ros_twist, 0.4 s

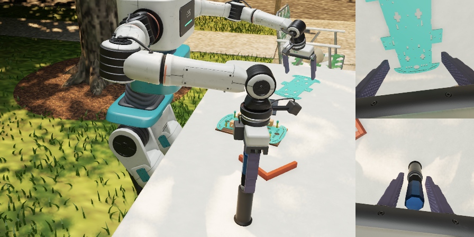R 428 -499 131, -1 0 -100, 21 -98 -1, 50. L 585 461 74, 20 38 -90, -89 46 0, 121. Base. Camera 451 -1186 658, -25 85 -47, 96 27 -1

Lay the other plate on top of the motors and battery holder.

right_twist: {linear: {x: -0.001, y: 0.000, z: 0.106}, angular: {x: 0.00, y: 0.00, z: 0.00}}
right_gripper: {position: 0.050}
left_twist: {linear: {x: 0.000, y: 0.000, z: 0.000}, angular: {x: 0.00, y: 0.00, z: 0.00}}
left_gripper: {position: 0.121}
cmd_vel: {linear: {x: 0.000, y: 0.000}, angular: {z: 0.000}}
